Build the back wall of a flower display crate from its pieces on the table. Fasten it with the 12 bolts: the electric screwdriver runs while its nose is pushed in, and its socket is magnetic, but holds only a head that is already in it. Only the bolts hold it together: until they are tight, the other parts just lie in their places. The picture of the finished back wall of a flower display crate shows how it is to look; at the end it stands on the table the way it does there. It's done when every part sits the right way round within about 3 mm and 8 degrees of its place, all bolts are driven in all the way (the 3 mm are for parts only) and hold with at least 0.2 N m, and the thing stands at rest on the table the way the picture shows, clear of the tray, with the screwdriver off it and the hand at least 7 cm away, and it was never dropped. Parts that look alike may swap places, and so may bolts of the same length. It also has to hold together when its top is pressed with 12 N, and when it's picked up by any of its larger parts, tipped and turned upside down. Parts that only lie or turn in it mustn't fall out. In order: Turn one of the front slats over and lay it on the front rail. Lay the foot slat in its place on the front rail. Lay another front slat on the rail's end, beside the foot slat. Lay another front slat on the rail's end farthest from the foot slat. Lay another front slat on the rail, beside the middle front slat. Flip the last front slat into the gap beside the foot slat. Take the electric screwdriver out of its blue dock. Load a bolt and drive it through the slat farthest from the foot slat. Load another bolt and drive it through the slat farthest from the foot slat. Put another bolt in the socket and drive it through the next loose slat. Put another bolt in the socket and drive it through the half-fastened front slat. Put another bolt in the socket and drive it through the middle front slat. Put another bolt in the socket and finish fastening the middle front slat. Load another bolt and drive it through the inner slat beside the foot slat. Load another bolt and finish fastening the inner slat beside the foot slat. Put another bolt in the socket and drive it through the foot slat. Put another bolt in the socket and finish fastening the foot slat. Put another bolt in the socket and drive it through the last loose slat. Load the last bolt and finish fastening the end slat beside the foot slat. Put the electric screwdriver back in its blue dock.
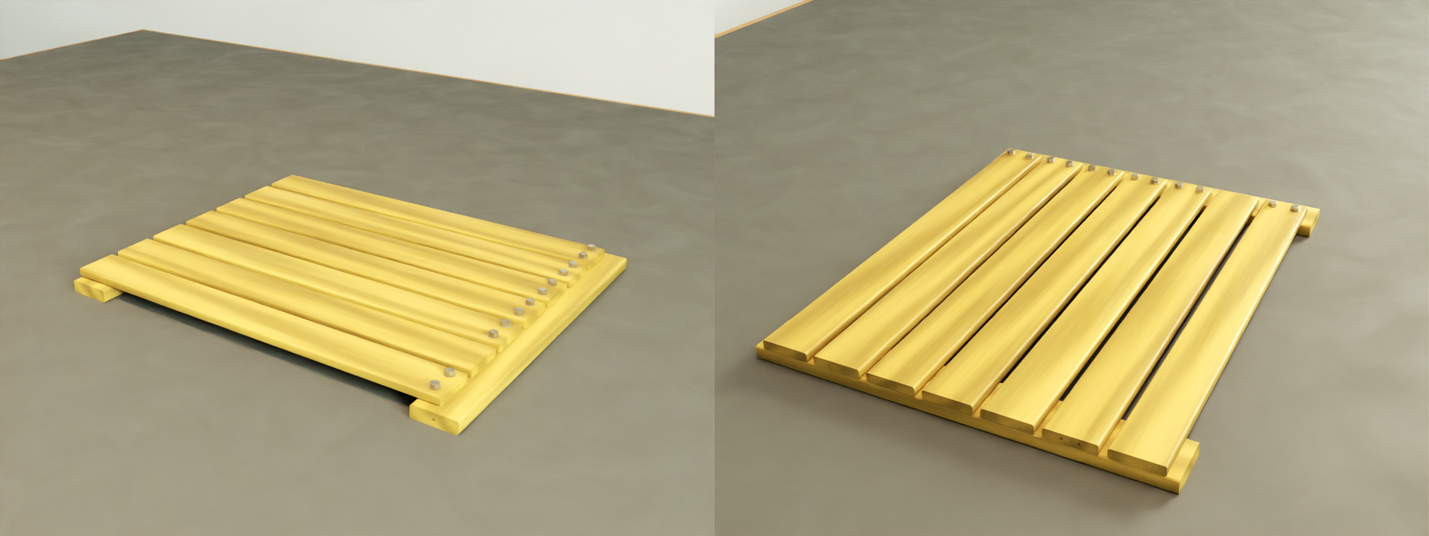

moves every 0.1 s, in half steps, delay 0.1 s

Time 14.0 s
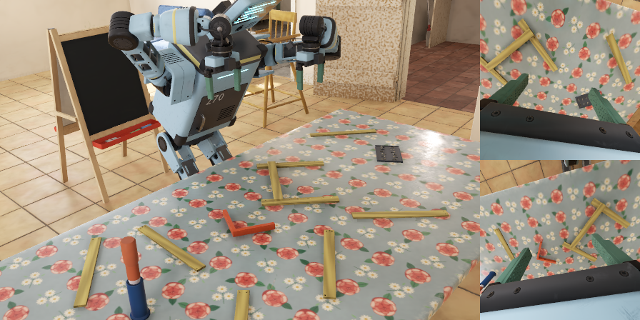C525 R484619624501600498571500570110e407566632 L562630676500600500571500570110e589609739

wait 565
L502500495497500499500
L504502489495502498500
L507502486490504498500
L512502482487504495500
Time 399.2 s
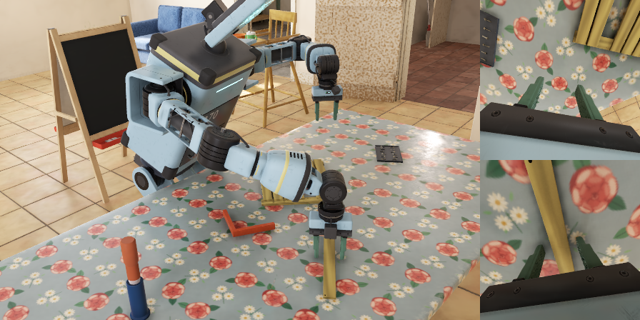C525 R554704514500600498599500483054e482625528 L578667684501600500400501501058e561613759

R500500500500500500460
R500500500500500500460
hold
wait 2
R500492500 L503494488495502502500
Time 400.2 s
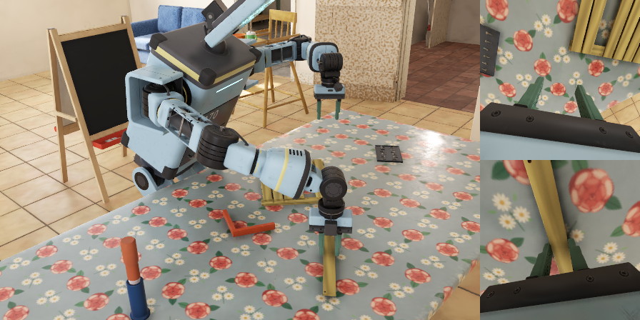C525 R555699515500600499599499483030e481622527 L580662676493599486400494506058e563612757

R518434540517504490500 L520448412451516522500
R525428557527506486500 L521442408446518522500
R529426570532508484500 L521440410445516520500
R529424577536508482500 L522438412444514518500
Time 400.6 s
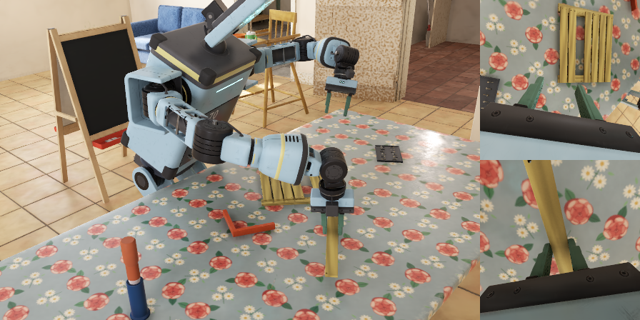C525 R558687523507599511598495479030e478618525 L584652660477587457403484521058e566613753

R531426580538508481500 L523436413444514516500e523512464
R533428584540508482500 L523436413444512516500
R533430586541508484500e495500498 L521436414444510516500
R535432585543510483500 L521438414443508514500
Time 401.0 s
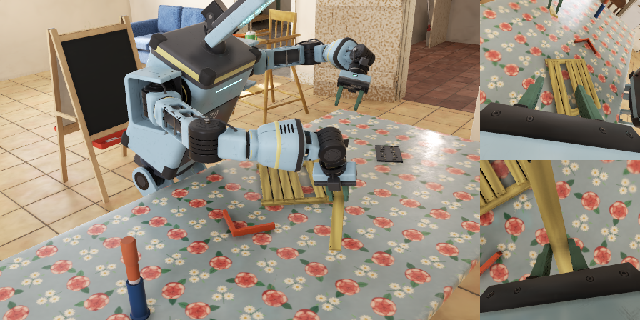C525 R565671540522590536595489471030e476617523 L589638641461559430409484538058e571616744

R536432587544510481500 L524436415442506512500
R535436589547508482500 L523438418446506511500
R538438590547506482500 L516444423450504511500
R538442592549506483500 L507458431460502509500
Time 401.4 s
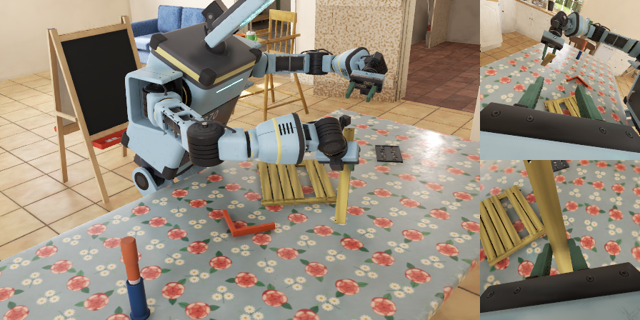C525 R573656560536570561591488461030e476620523 L594624623452522415413494548058e576624731

R537446595549506483500e515540515 L499470444472500506500
R537452595551506482500 L493482459484500503500
R537456593552504484500 L491494475
R533466590548504485500 L494500487
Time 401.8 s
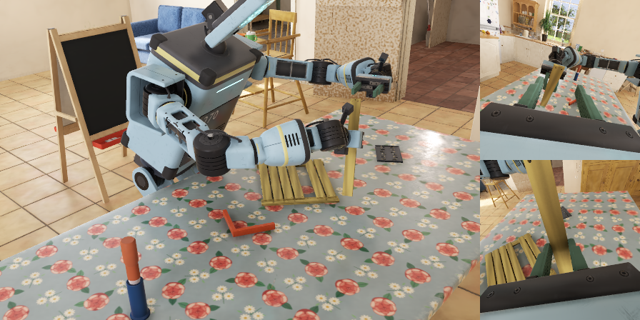C525 R582643583547534581588493452030e481633529 L594617610450500413413500550058e578631719

R531472580544504485500
R522480560535502489500 L498500501
R514490537523500492500
R508496518
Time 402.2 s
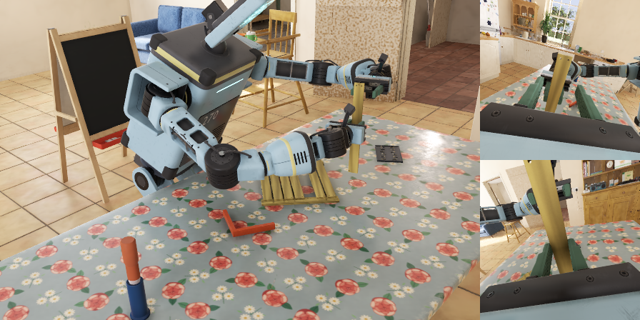C525 R588638598550505586586500450030e486644537 L593617609450500413413500550058e578631719

hold
R500500500500500500500
hold
hold
hold
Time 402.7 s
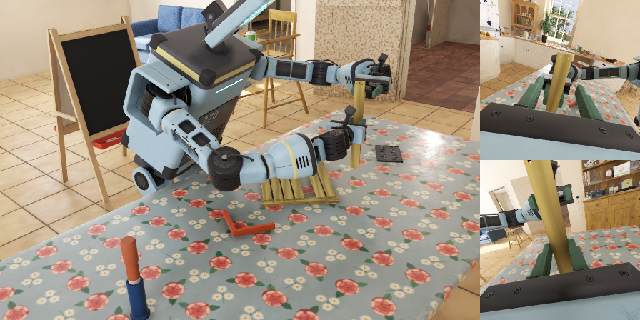C525 R589638600550502586586500450030e486645538 L593617609450500413413500550058e578631719

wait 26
L498500496
L498500495
L493500490e502492495
L491500484
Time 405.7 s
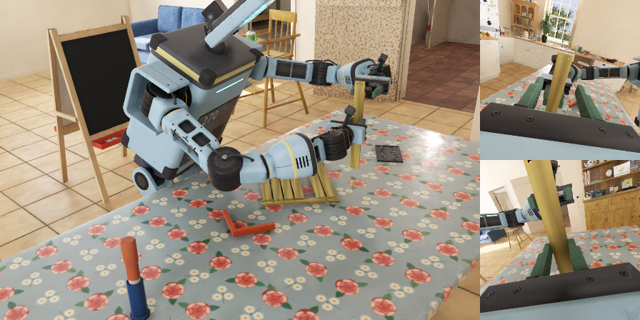C525 R589638600550502586586500450030e486645538 L593617608450500413413500550058e579630718

L488500479
L487502475
L488500477
L488498479
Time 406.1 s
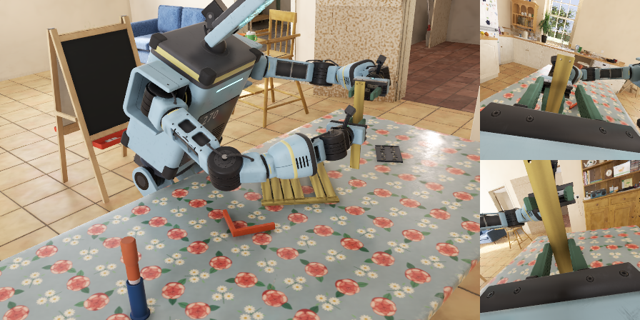C525 R589638600550502586586500450030e486645538 L590617603450500413413500550058e579630715

L490498483
L493500488
L498500495
hold
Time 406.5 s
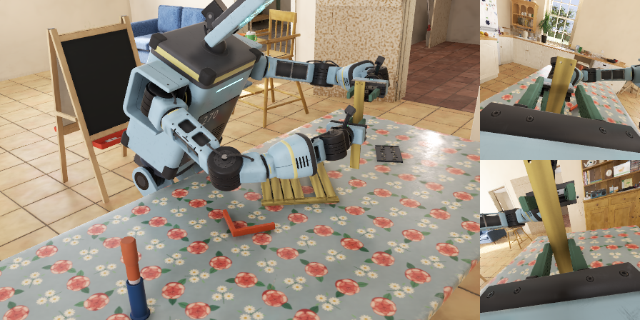C525 R589638600550502586586500450030e486645538 L588617600450500413413500550058e579630714

hold
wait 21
L500500500500500500460
L500500500500500500460
L500500500500500500460
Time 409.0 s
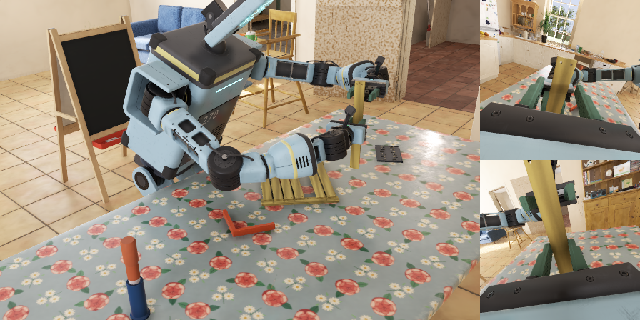C525 R589638600550502586586500450030e486645538 L588617600450500413413500550041e579630714

L500500500500500500460
hold
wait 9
R500500500500500500528
hold
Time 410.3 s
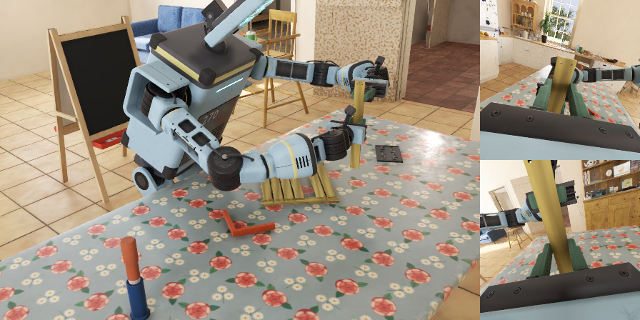C525 R589638600550502586586500450031e486645538 L588617600450500413413500550030e579630714

hold
hold
hold
R496500495 L502500504
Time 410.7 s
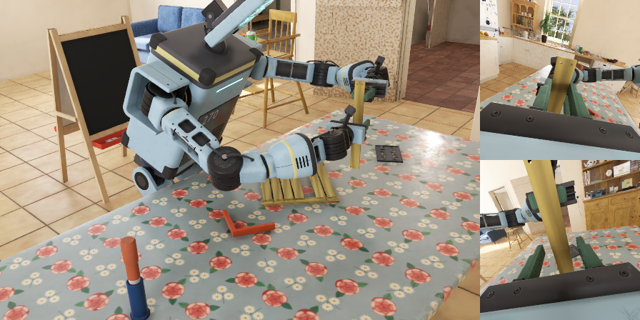C525 R589638600550502586586500450058e486645538 L588617600450500413413500550030e579630714

R492500486 L503500507
R483500472 L507500512
R475500458 L510498517
R472500451 L509502520504500500500
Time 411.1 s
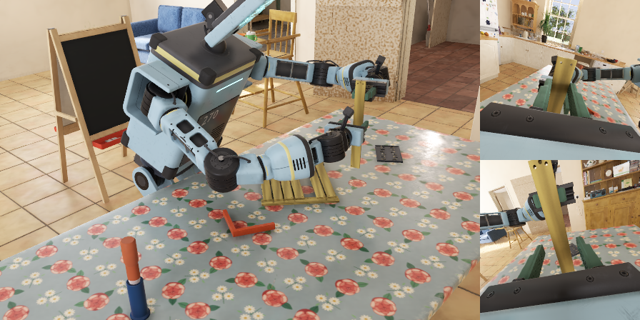C525 R586638594550502586586500450058e482645535 L590617603450500413413500550030e579630715

R471500449 L504508520508500499500
R475500458 L491516515518498496500
R483500472e482494484 L477526508530498493500
R492498486 L463538501542498492500
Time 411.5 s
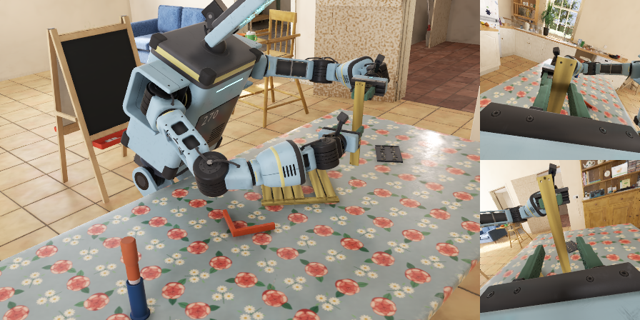C525 R581638586550502586586500450058e477645531 L589620606451510413413497549030e579628718

L457548497551496491500
R499500498 L454558499552494488500
L454566499552492488500e503436497
L454572499552490488500
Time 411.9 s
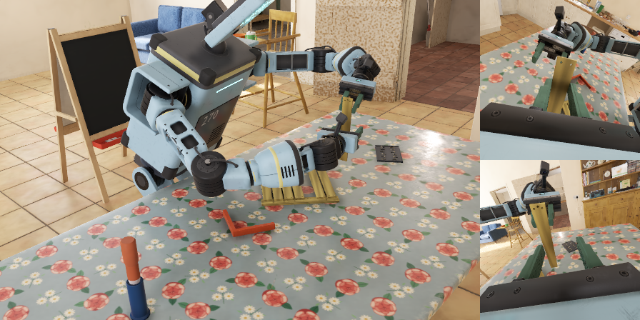C525 R580638585550502586586500450058e476644530 L579631605456544422410487542030e580617721

L452574501553490487500
L455580502553488486500
L455586502550486485500
L455590502549486483500
